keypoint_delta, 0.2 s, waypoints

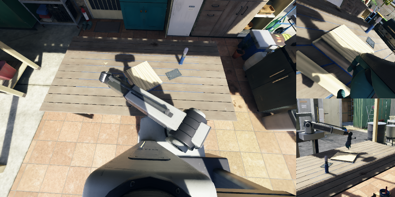R -242 827 470, -7 100 -4, 85 8 52, 28, tips 16 15 108, 16 80 108, 6 36 87, -9 31 78, -18 32 70. Base. Camera 884, 0 93 36, 100 0 0

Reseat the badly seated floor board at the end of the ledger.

R500500499507501505496500498t500506498i500495499m501498497r500499497l501500497 B500500500
